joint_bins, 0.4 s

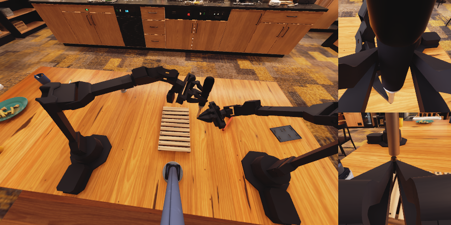R joints 35 5 132 100 72 43, 243 -109 177, -27 96 -12, 96 27 -1, 2. L joints 60 17 73 60 46 112, 241 -101 325, -19 -91 -36, -98 20 0, 29. Camera -87 8 659, 58 6 -81, 11 -99 0

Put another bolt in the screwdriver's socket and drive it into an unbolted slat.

128 128 126 128 129 131 0 128 128 128 128 128 128 92
